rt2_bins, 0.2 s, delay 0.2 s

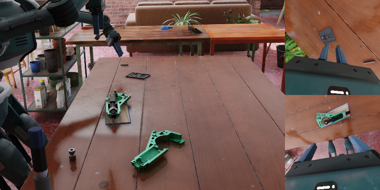R 415 31 347, 0 0 -100, 0 -100 0, 110. L 436 590 112, 46 -36 -81, -29 80 -52, 23. Base. Camera 654 -1425 591, -5 94 -34, 100 4 -2

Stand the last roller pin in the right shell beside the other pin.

0 128 128 128 128 128 128 0 125 152 120 151 120 118 201 128 128 128
